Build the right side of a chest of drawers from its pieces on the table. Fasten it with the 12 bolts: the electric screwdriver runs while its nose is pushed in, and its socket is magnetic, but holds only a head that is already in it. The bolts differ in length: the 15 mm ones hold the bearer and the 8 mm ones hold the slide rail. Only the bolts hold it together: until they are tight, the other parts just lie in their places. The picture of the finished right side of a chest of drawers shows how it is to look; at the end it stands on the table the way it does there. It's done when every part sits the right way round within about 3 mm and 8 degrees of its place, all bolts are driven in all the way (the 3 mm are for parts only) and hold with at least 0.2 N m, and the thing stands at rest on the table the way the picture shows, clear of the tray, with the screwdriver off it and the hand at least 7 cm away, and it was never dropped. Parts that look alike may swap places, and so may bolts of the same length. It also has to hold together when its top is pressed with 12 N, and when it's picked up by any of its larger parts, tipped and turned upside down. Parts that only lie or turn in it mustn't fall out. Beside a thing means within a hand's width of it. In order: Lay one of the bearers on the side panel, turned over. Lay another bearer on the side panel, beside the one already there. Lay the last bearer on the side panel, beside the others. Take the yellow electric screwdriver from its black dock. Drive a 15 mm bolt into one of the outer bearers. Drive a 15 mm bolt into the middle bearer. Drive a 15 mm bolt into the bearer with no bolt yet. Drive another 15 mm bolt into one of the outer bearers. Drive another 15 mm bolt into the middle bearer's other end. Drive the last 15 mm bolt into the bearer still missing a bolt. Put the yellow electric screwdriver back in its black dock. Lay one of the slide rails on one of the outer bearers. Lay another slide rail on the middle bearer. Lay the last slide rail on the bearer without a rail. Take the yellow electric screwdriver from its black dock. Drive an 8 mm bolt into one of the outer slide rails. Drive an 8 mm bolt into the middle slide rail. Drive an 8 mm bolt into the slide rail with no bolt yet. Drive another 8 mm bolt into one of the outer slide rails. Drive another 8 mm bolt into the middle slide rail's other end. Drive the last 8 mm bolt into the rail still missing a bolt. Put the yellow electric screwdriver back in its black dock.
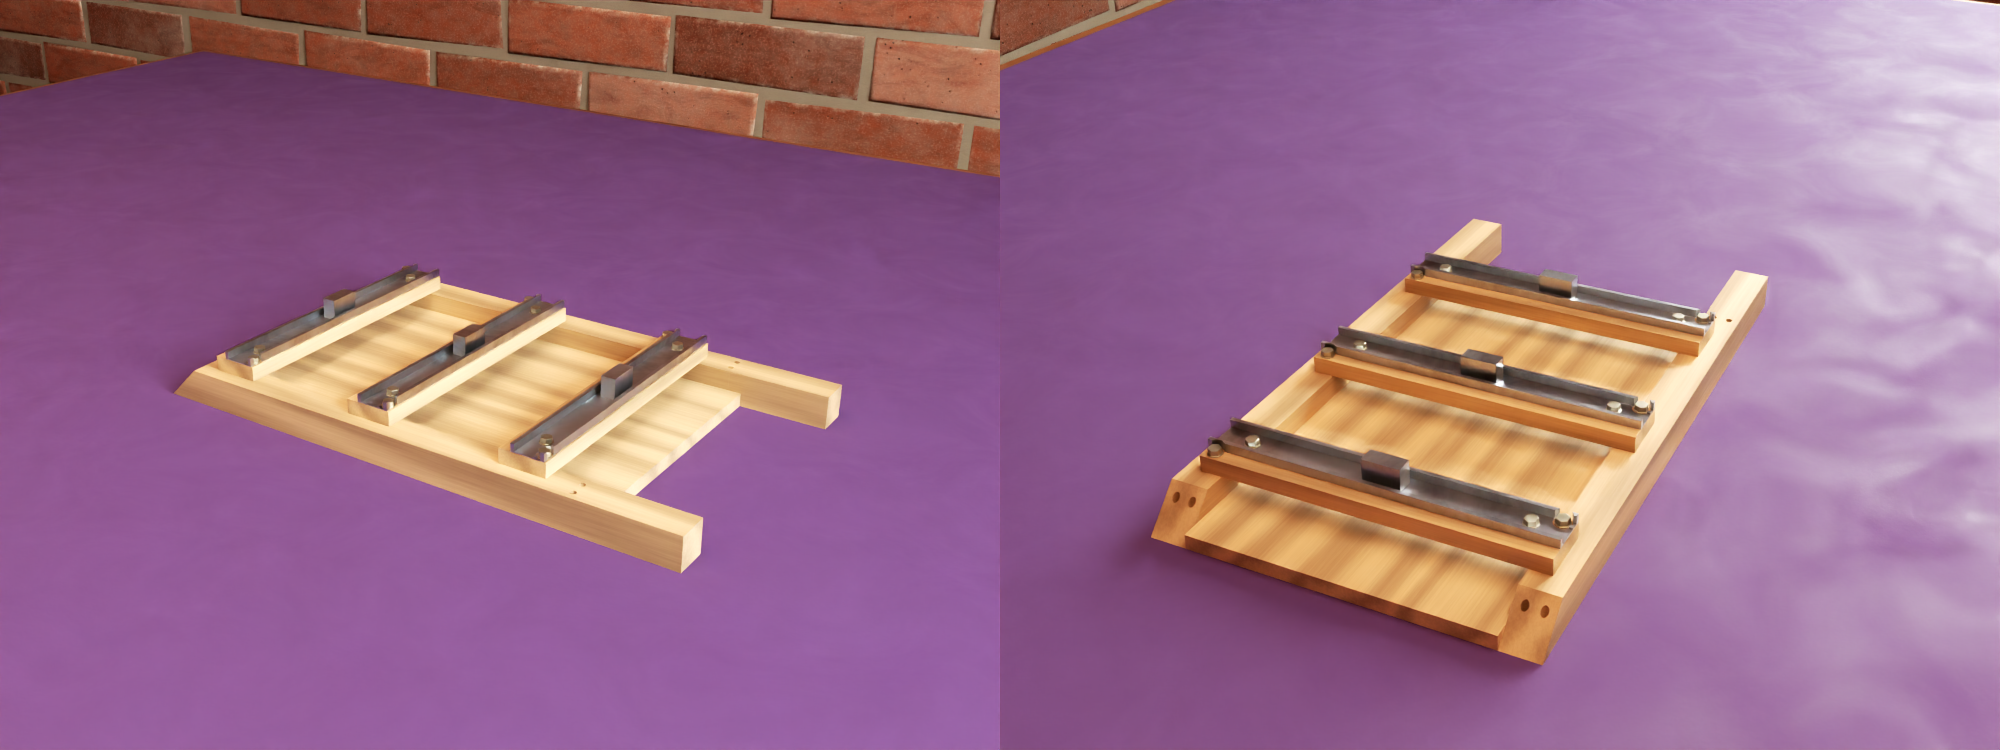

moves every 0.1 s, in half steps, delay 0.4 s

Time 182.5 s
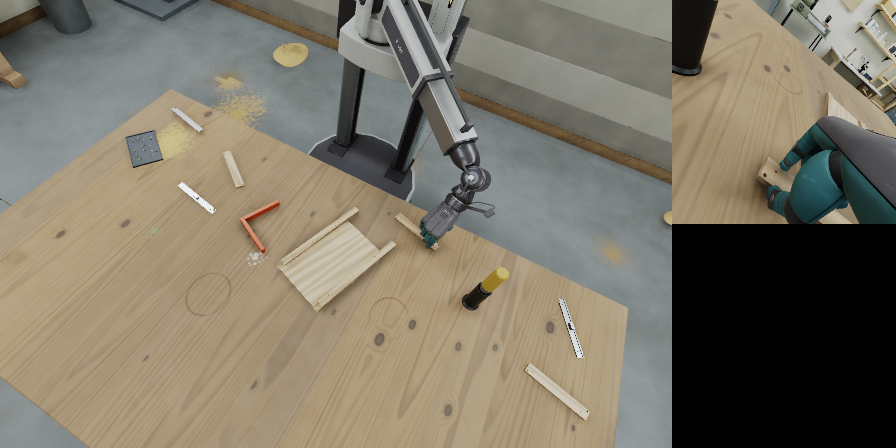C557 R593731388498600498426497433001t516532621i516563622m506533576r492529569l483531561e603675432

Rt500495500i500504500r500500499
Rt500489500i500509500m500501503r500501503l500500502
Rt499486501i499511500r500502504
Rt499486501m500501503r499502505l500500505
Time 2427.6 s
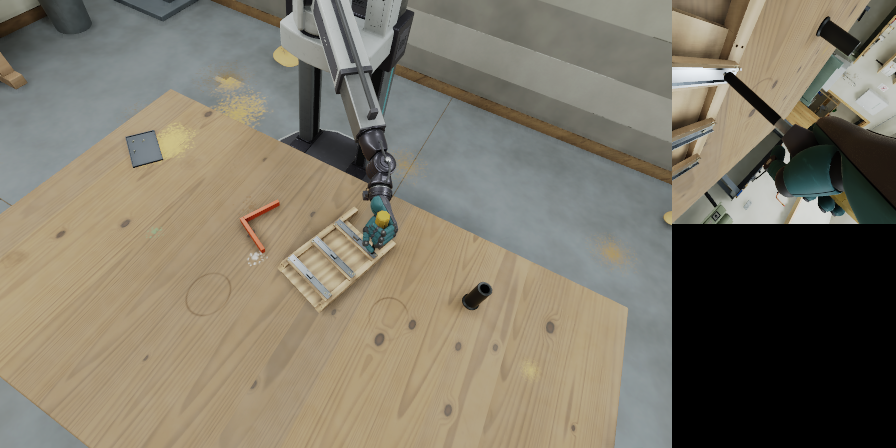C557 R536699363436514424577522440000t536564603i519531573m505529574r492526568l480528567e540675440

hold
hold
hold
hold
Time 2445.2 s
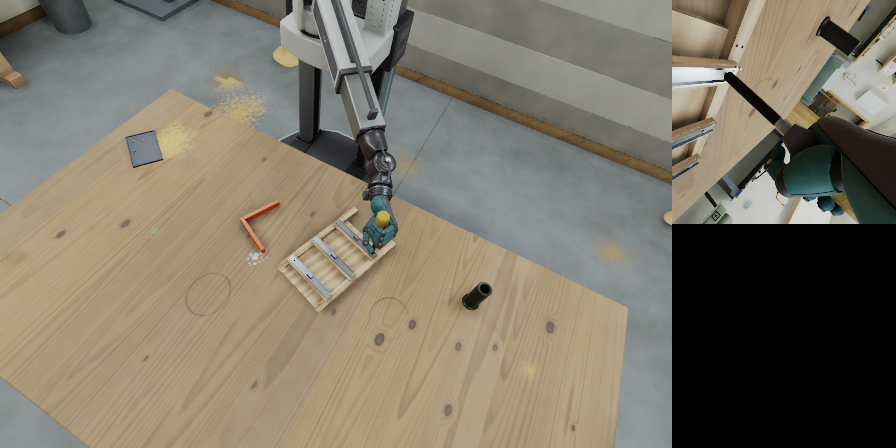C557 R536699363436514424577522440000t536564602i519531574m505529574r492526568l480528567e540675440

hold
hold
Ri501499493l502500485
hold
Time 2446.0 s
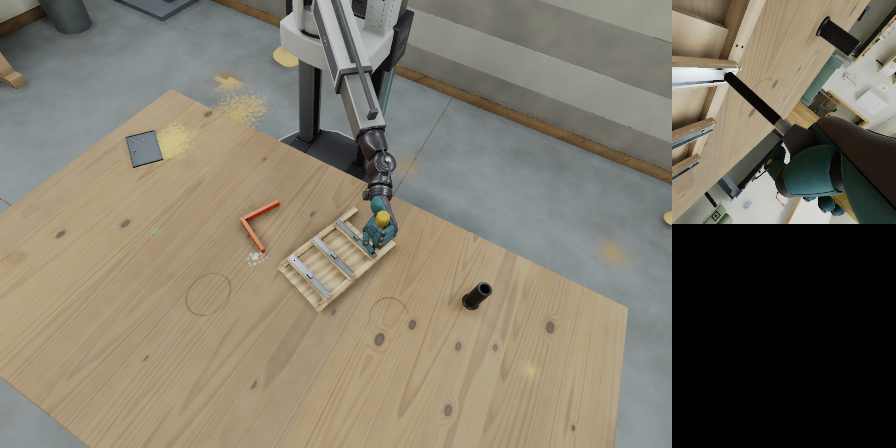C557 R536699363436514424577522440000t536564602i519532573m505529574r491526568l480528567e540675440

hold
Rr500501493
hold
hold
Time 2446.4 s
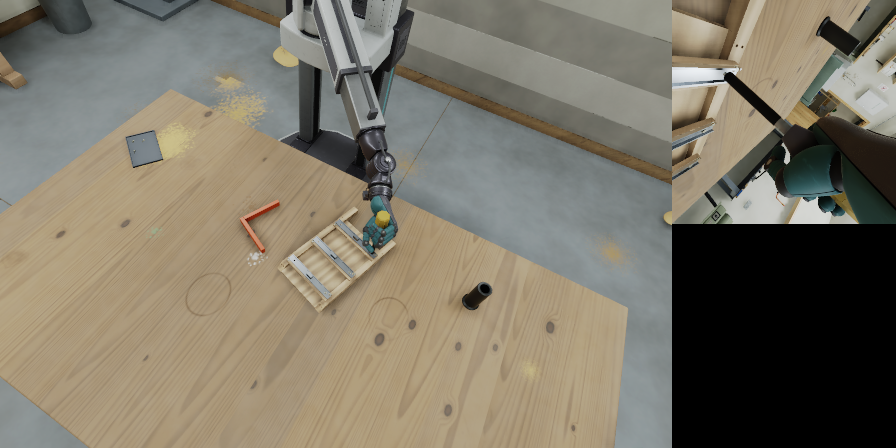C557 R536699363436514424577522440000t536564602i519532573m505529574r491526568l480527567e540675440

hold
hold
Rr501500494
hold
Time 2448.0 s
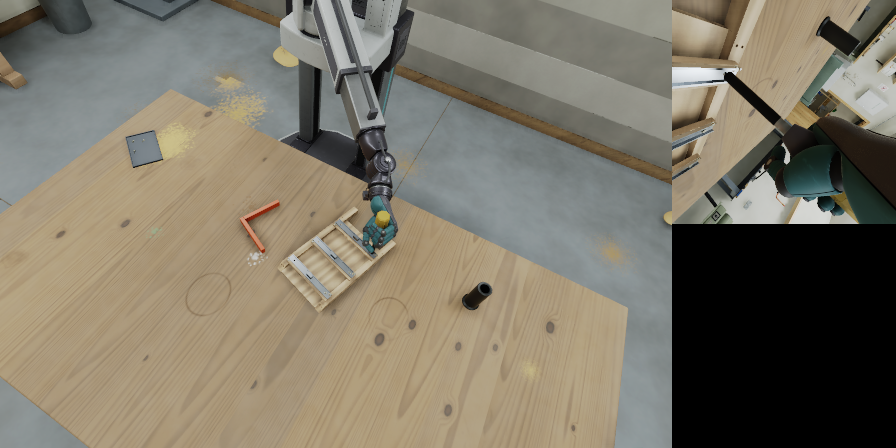C557 R536699363436514424577522440000t536564602i519532573m505529574r492526568l480528567e540675440

hold
hold
hold
Ri501499493
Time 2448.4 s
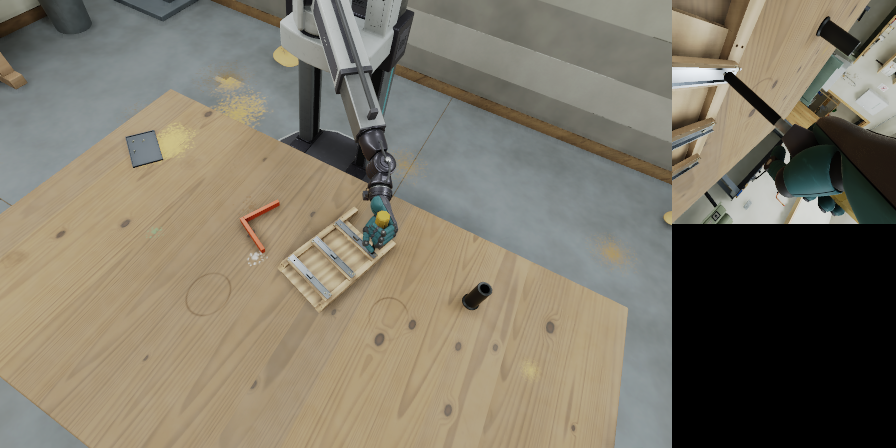C557 R536699363436514424577522440000t536564602i519532573m505529574r491526568l480528567e540675440

hold
Rr500501493
hold
hold
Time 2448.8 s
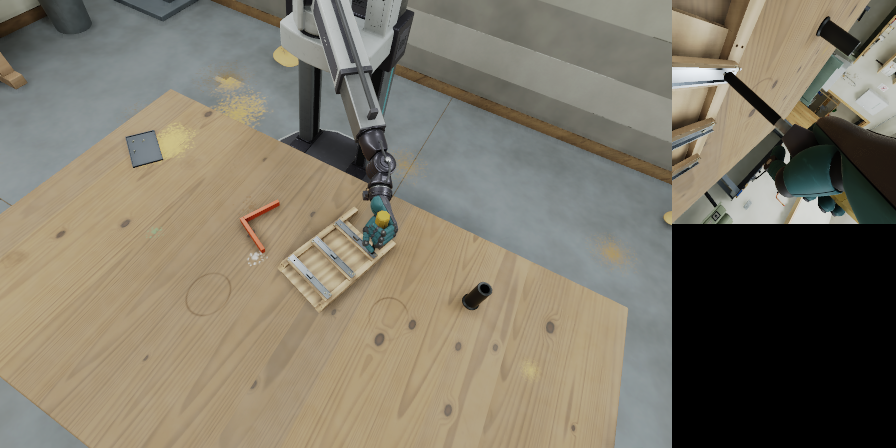C557 R536699363436514424577522440000t536564602i519531574m505529574r491526568l480527567e540675440

hold
hold
Ri500499493
hold
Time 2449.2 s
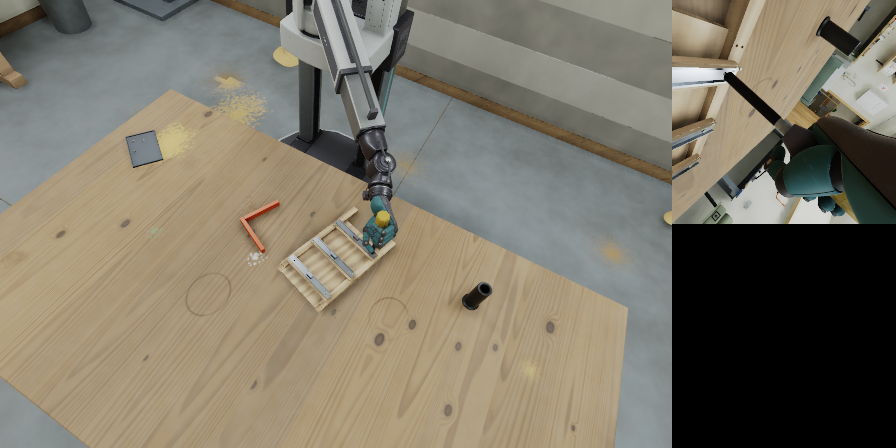C557 R536699363436514424577522440000t536564602i519531574m505529574r492526568l480527567e540675440

hold
Rl503501485
hold
hold
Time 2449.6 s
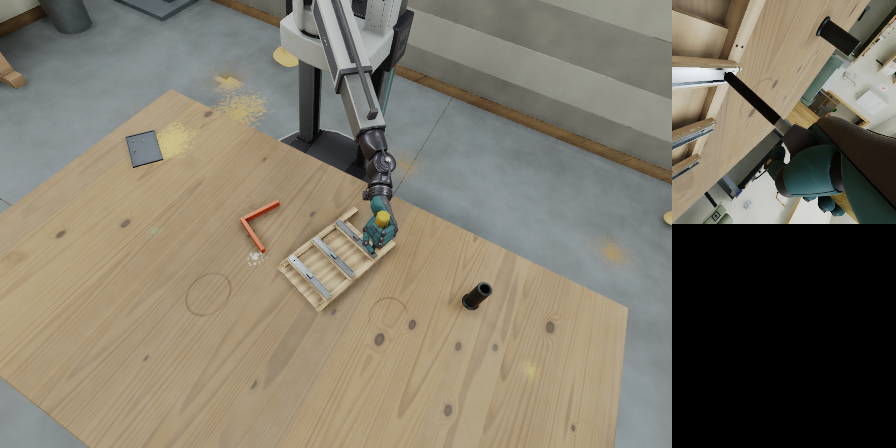C557 R536699363436514424577522440000t536564602i519531573m505529574r492526568l480527567e540675440

hold
hold
Rr501500493
hold
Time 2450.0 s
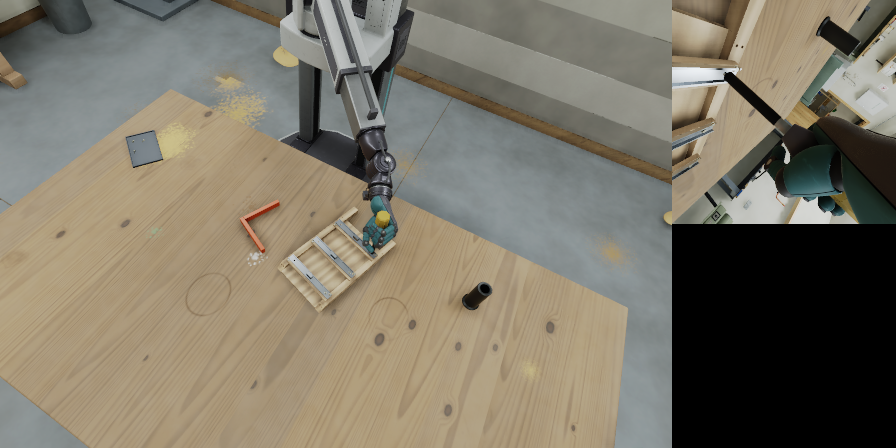C557 R536699363436514424577522440000t536564602i519532573m505529574r492526568l480528567e540675440

hold
hold
Ri501499493
Rr500500493
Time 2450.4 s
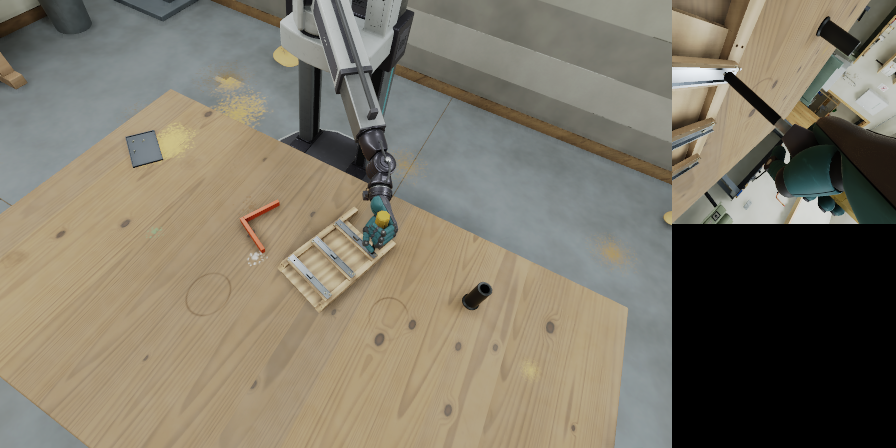C557 R536699363436514424577522440000t536564602i519532573m505529574r492526568l480528567e540675440

hold
Rl502500485
Rr499501493
hold
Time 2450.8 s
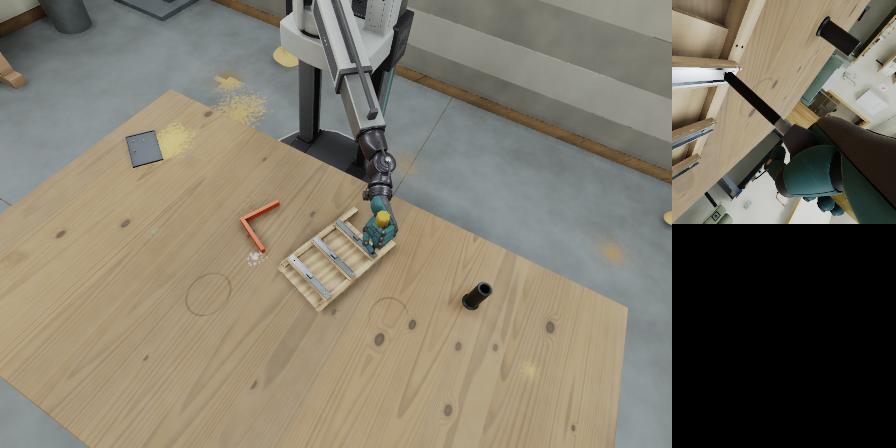C557 R536699363436514424577522440000t536564602i519532573m505529574r492526568l480528567e540675440

hold
hold
hold
hold
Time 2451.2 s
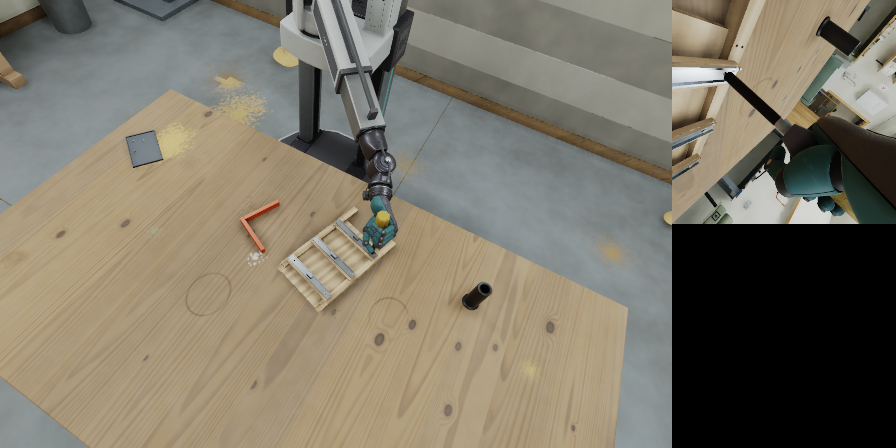C557 R536699363436514424577522440000t536564602i519531573m505529574r492526568l480527567e540675440

hold
hold
hold
hold
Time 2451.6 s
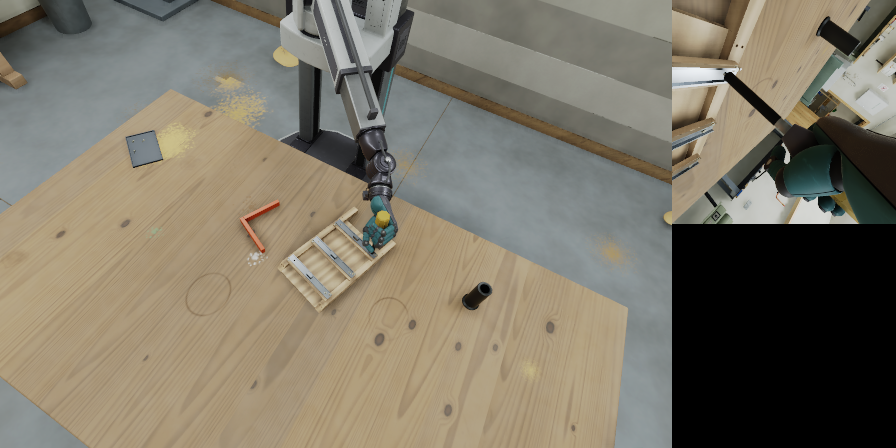C557 R536699363436514424577522440000t536564602i519531573m505529574r491526568l480527567e540675440

hold
Ri502498493r500500494
hold
hold
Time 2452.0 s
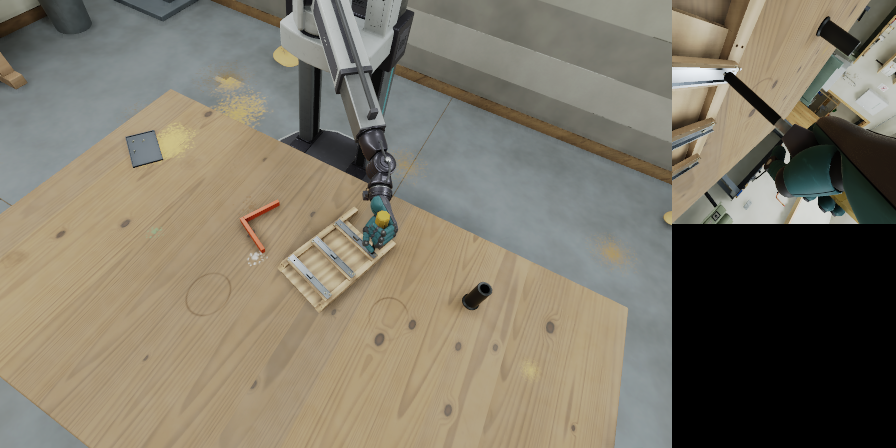C557 R536699363436514424577522440000t536564602i519531573m505529574r491526568l480527567e540675440

R496498500i501499493
hold
hold
R498498498
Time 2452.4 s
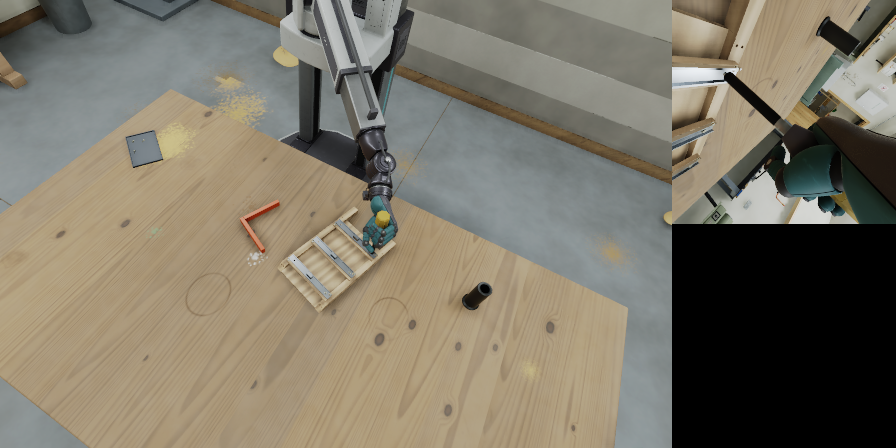C557 R536699363436514424577522440000t536564602i519531574m505529574r491526568l480527567e540675440

Rr501501493
R498498498l503501484
hold
hold
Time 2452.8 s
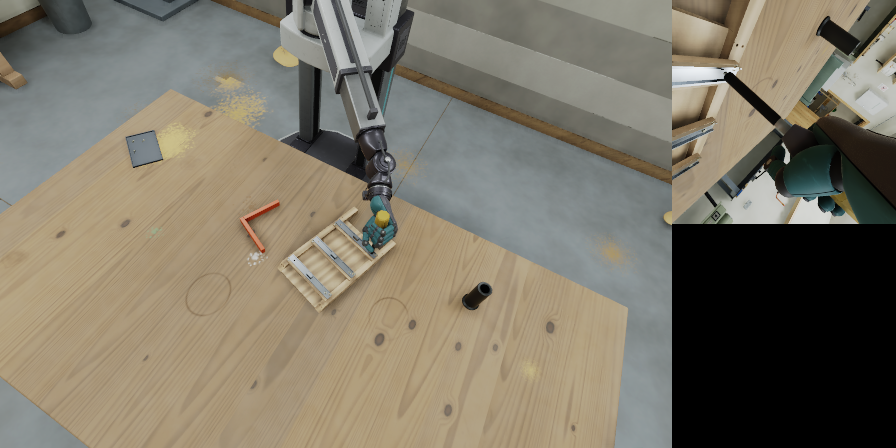C557 R536699363436514424577522440000t536564602i519531574m505529574r491526568l480527567e540675440

R496498500
Ri500499493r500500493
R498500502
Rr499500493
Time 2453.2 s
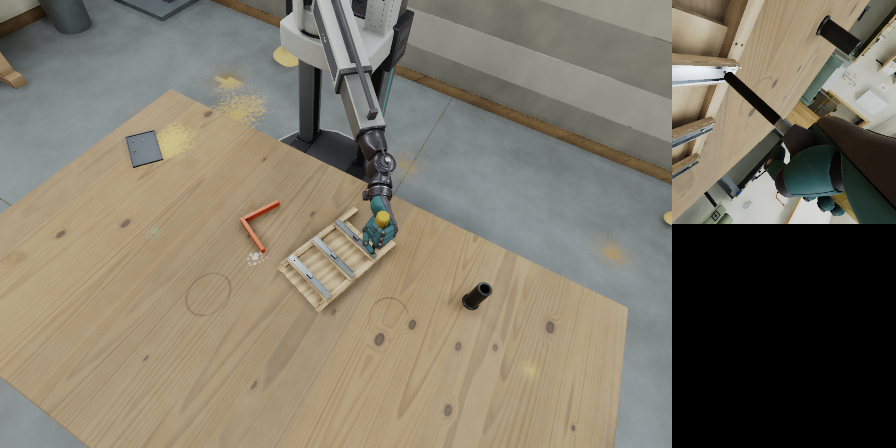C557 R536699363436514424577522440000t536564602i519531574m505529574r492526568l480528567e540675440

hold
hold
hold
hold
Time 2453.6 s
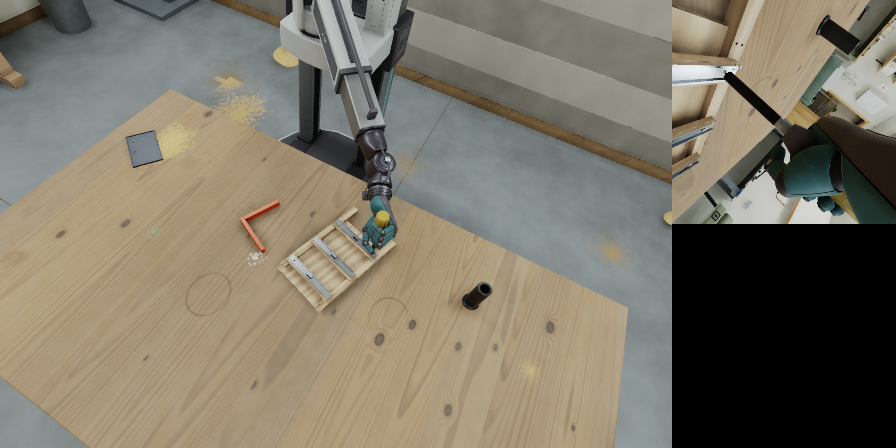C557 R536699363436514424577522440000t536564602i519531574m505529574r492526568l480528567e540675440

hold
hold
Ri501500493l502500485
hold
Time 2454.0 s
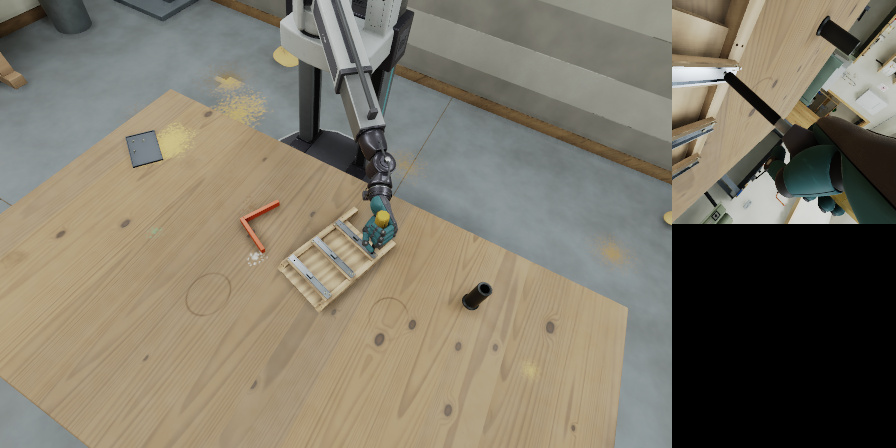C557 R536699363436513424577522440000t536564602i519531574m505529574r491526568l480528567e540675440

hold
hold
hold
hold
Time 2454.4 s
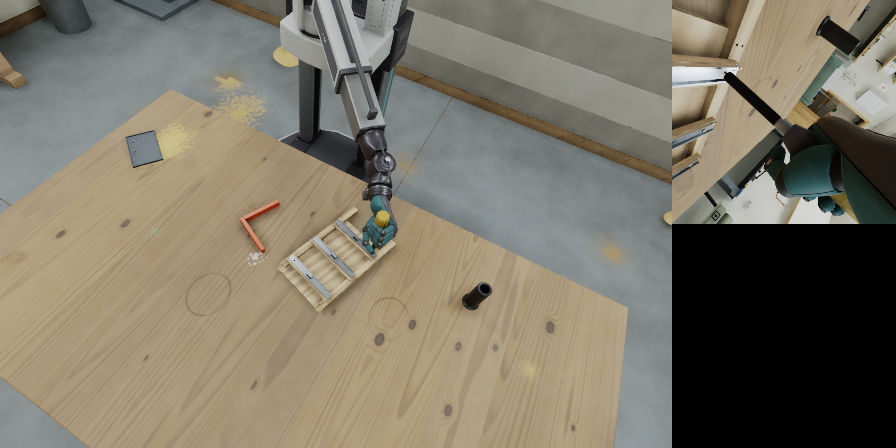C557 R536699363436513424577522440000t536564602i519531573m505529574r491526568l480528567e540675440

Rl503501485
hold
hold
Rr500501493
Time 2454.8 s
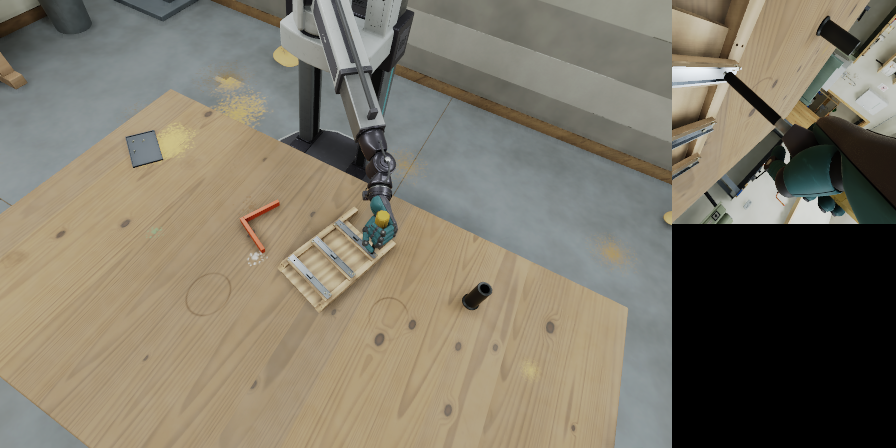C557 R536699363436513424577522440000t536564602i519532573m505529574r491526568l480527567e540675440

hold
hold
hold
hold
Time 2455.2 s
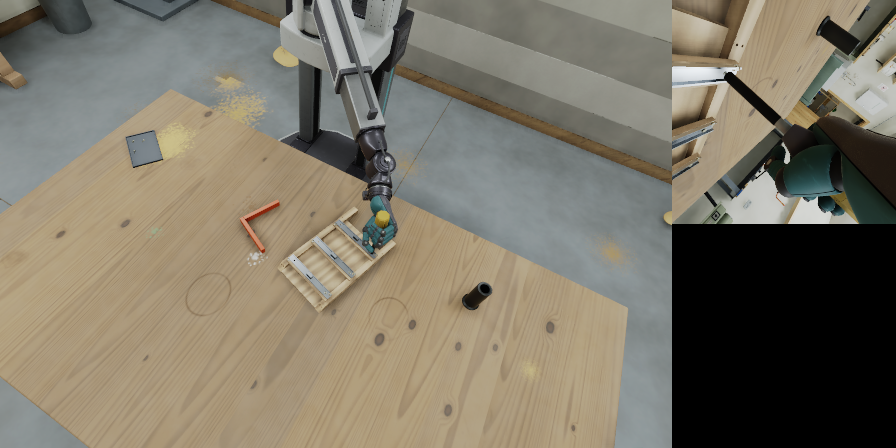C557 R536699363436513424577522440000t536564602i519532573m505529574r491526568l480528567e540675440

Rt498503499
Ri502499493
Rl502500485
Rt499502499
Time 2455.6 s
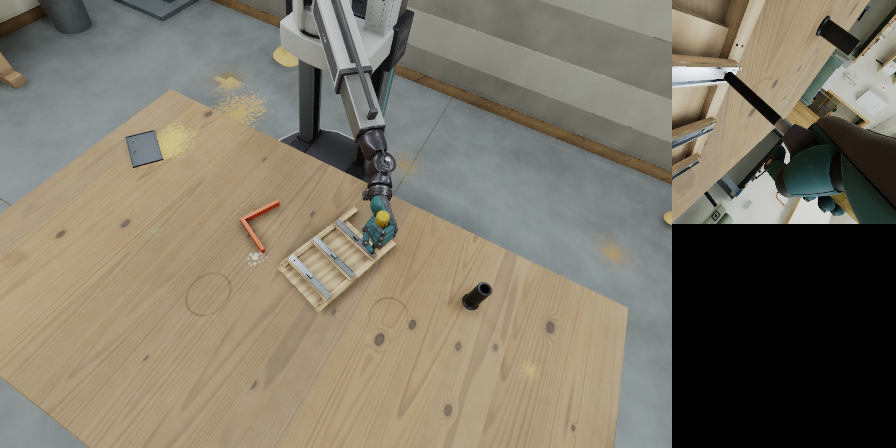C557 R536699363436513424577522440000t536564602i519532573m505529574r492526568l480528567e540675440

Rt499501499i501499493
hold
hold
Rt498502499
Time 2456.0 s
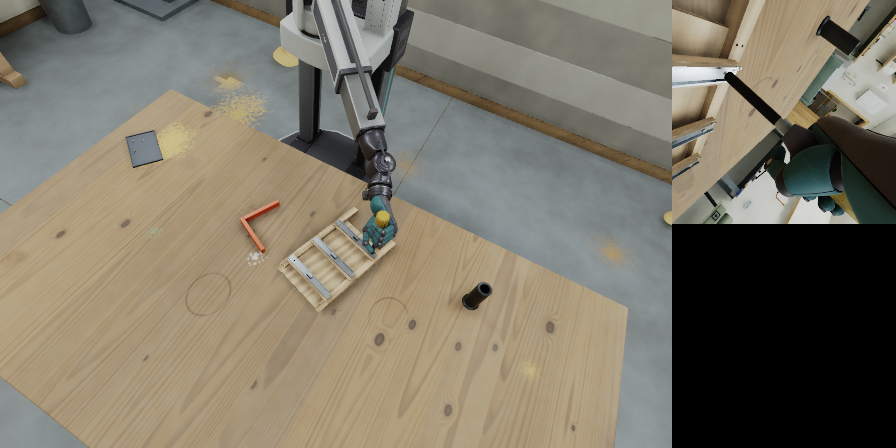C557 R536699363436513424577522440000t536564603i519532574m505529574r492526568l480528567e540675440

hold
Rt497503499
hold
hold
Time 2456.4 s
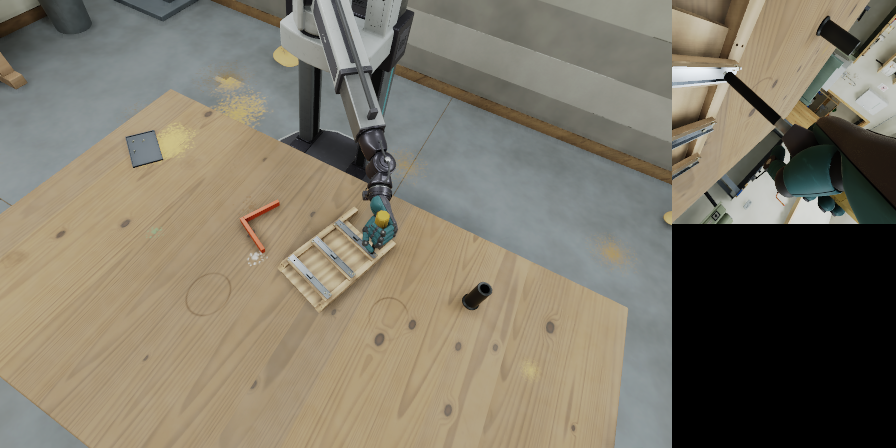C557 R536699363436513424577522440000t536564602i519532574m505529574r492526568l480527567e540675440

Rt498502499r501500494
Rt499501499
Rl503501485
hold
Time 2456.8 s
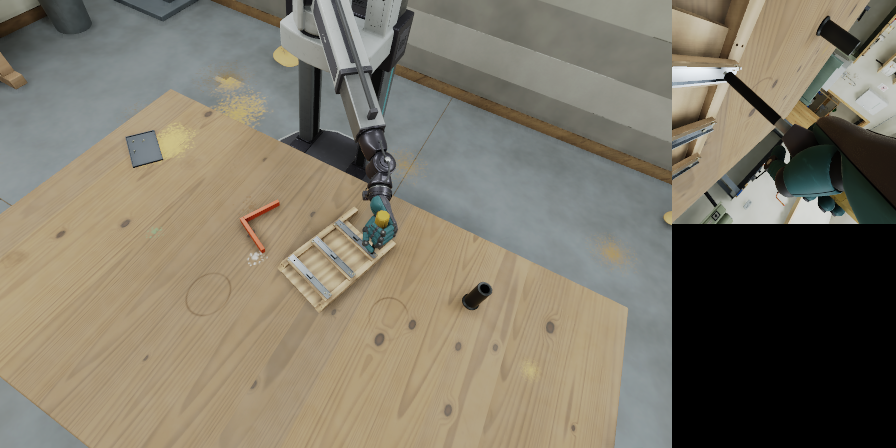C557 R536699363436513424577522440000t536564602i519532574m505529574r492526568l480527567e540675440

Ri500499493r500500493
Rt498502500
hold
Rr499500493
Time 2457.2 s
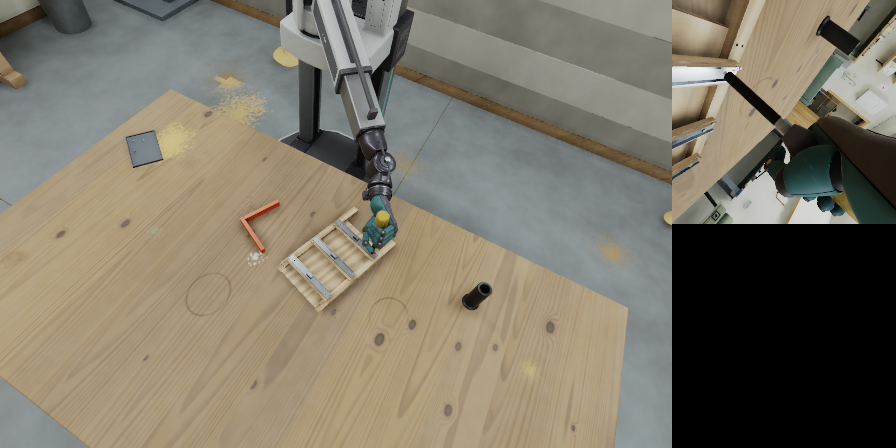C557 R536699363436513424577522440000t536564602i519532573m505529574r492526568l480528567e540675440

hold
hold
Rl502500485
hold
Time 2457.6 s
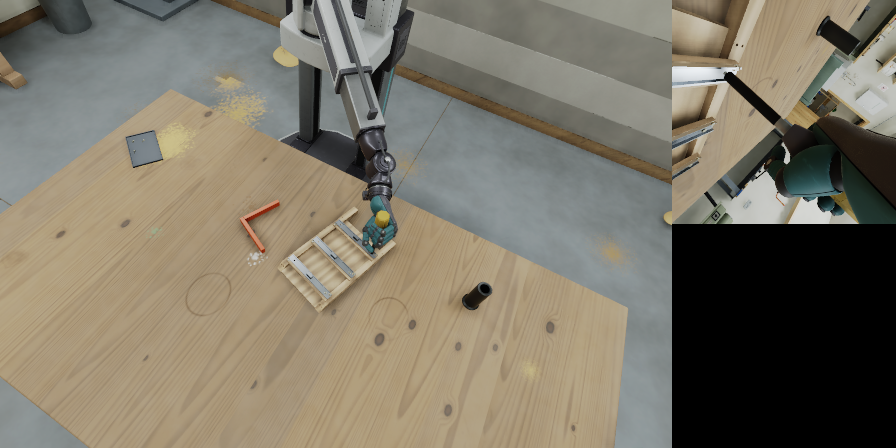C557 R536699363436513424577522440000t536564603i519532573m505529574r492526568l480528567e540675440

Ri501498493
hold
hold
hold
